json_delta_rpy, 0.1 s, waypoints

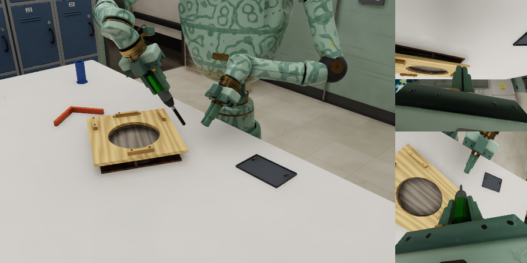R 501 -45 987, -34 34 -87, -8 92 39, 30. L 386 48 848, 65 -29 -70, 54 82 16, 2. Base. Camera 1433 482 1402, -81 -36 -46, -40 91 0

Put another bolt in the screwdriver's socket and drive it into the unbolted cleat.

{"right": {"position": {"x": -13.1, "y": 4.6, "z": -3.3}, "rotation": {"roll": 5.4, "pitch": 5.1, "yaw": 0.2}, "grip": 0.14}, "left": {"position": {"x": 0.3, "y": 0.1, "z": -0.8}, "grip": 0.00}}
